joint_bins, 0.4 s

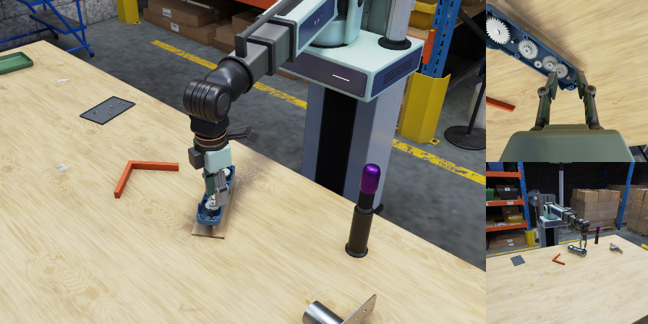R joints -13 85 67 67 2 -86 29, 617 143 88, -3 3 -100, 27 96 1, 34. Torso joints 640. Base. Camera 1170 742 753, -59 -56 -58, -69 73 0

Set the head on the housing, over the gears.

123 130 150 150 167 101 196 129 128 128 128 128
